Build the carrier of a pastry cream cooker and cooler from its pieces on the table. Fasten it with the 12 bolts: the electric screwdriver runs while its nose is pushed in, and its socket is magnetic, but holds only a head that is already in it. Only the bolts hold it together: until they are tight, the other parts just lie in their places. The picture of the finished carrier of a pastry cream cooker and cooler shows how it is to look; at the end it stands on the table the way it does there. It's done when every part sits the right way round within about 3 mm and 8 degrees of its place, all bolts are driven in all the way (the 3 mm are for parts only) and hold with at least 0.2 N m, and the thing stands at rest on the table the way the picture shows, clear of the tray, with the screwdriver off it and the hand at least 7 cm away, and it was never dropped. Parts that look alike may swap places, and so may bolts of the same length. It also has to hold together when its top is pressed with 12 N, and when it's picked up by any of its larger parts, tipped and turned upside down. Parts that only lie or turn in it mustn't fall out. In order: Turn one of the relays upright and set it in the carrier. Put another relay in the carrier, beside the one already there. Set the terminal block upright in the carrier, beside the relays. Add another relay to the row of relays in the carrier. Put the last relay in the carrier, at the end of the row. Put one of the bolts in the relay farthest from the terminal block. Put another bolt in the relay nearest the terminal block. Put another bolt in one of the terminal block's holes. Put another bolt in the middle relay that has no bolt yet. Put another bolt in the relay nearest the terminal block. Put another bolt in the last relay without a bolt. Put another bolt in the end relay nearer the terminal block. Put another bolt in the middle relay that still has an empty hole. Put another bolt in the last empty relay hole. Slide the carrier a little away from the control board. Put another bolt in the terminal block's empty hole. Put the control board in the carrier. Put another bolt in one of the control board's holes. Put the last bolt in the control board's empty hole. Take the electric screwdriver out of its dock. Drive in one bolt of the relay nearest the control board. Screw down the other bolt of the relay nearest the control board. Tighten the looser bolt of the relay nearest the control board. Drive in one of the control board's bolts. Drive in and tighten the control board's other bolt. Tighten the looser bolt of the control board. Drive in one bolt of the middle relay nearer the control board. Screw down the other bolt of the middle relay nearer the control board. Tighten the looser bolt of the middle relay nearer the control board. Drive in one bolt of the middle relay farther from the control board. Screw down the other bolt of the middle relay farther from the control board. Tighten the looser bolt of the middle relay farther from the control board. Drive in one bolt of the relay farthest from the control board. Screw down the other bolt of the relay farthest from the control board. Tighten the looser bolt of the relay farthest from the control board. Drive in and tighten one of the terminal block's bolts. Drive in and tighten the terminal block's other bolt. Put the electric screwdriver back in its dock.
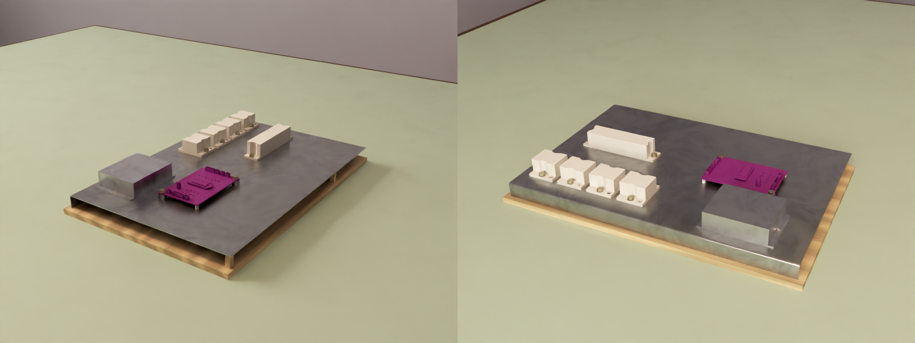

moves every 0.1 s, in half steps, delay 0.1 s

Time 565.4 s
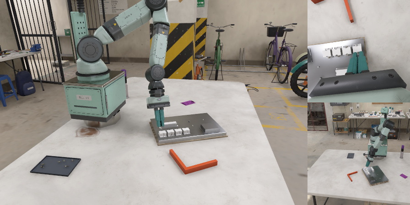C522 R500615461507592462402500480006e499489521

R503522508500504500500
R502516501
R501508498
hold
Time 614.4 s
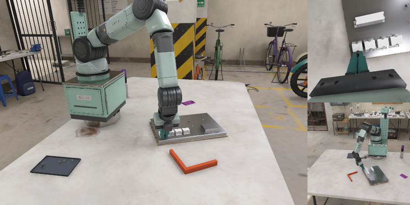C522 R503620448492592539598500519006e492493460

R500504500
hold
R500504500
R500504500
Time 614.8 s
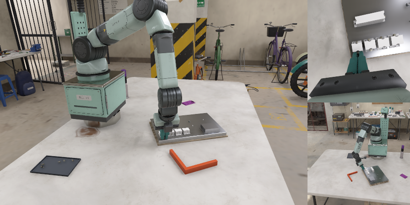C522 R503620448492592539598500519006e492494459

R500504500
hold
hold
hold
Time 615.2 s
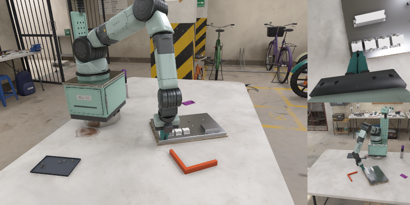C522 R503621448492592539598500519006e492494459

Re486494481
hold
hold
hold
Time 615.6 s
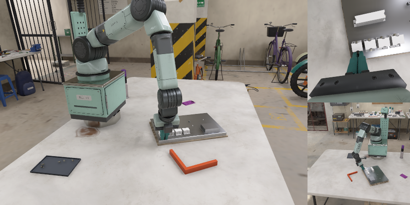C522 R503621448492592539598500519006e490494457

hold
hold
hold
hold
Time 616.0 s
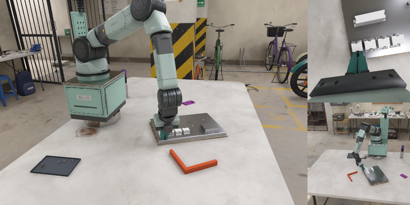C522 R503621448492592539598500519006e490494457

hold
hold
hold
hold
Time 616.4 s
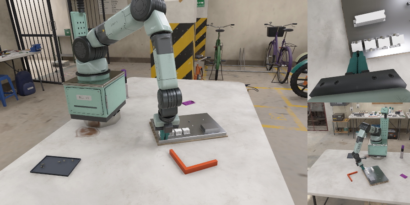C522 R503621448492592539598500519006e490494457

hold
hold
hold
hold
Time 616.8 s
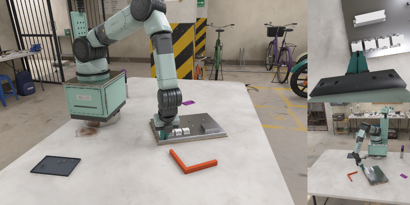C522 R503621448492592539598500519006e490494457

hold
hold
hold
hold
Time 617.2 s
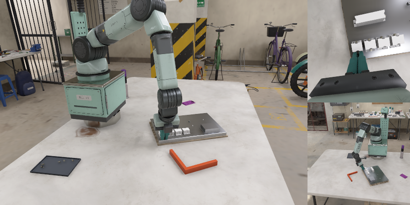C522 R503621448492592539598500519006e490494457

hold
hold
hold
hold
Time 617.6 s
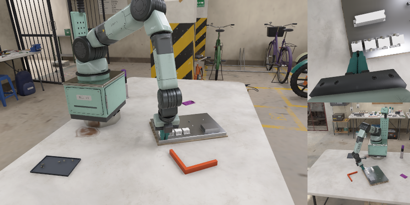C522 R503621448492592539598500519006e490494457

hold
hold
hold
hold
hold
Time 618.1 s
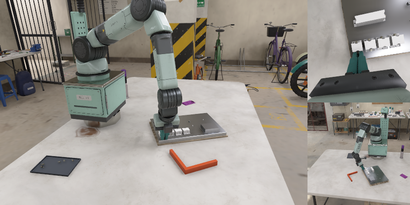C522 R503621448492592539598500519006e490494457

hold
hold
hold
hold
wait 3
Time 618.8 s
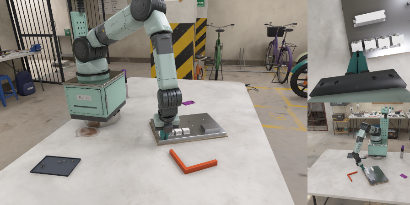C522 R503621448492592539598500519006e490494457

hold
hold
hold
hold
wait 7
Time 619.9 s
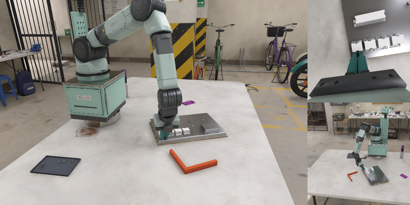C522 R503621448492592539598500519006e490494457

hold
hold
hold
hold
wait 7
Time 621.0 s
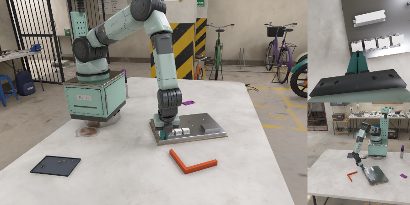C522 R503621448492592539598500519006e490494457

hold
hold
hold
hold
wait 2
